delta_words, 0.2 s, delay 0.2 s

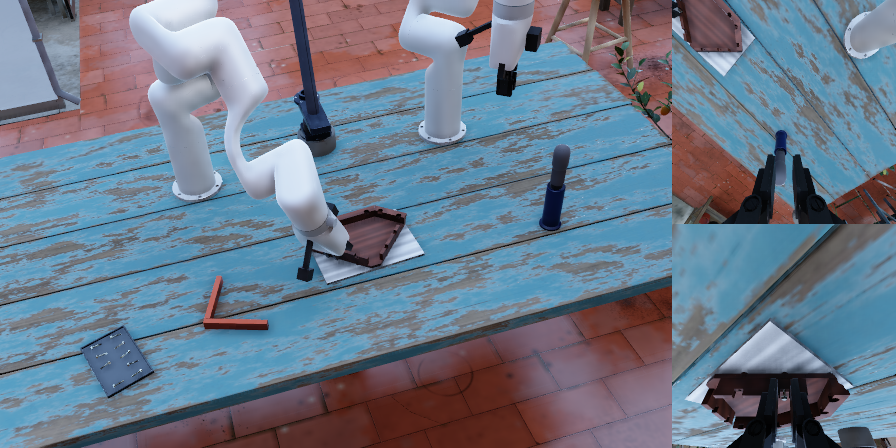R -87 1060 1104, 18 91 38, -90 0 43, 12. L 289 775 1269, 0 100 0, 43 0 90, 17. Camera 1113, -5 67 74, 100 7 0

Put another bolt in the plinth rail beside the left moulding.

R left 4 up 18 near 5 tipaway 0 L right 0
